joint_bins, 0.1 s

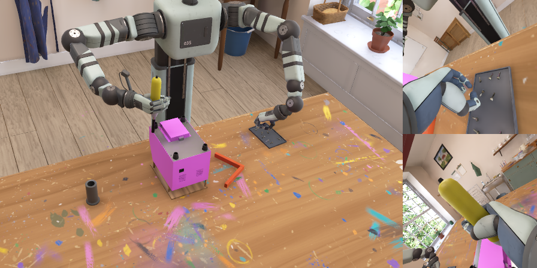R joints 130 85 27 105 -23 -30 -2, 503 -278 319, 8 100 2, 100 -8 1, 0, tips 13 38 101, 18 41 105, 6 39 103, -10 37 100. L joints 103 20 19 73 -4 -62 -136, 468 181 31, -3 -4 -100, 65 75 -6, 4, tips 15 -27 90, 15 -51 91, 5 -36 62, -9 -34 55. Torso joints 711. Base. Camera 1697 -772 1218, -69 37 -63, 42 90 7

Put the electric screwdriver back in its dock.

132 130 129 129 133 128 128 0 128 128 128 128 128 128 128 128 128 128 128 128 128 128 128 128 128 128 128 10 128 128 128 128 128 128 128 128 128 128 128 128 128 128 128 128
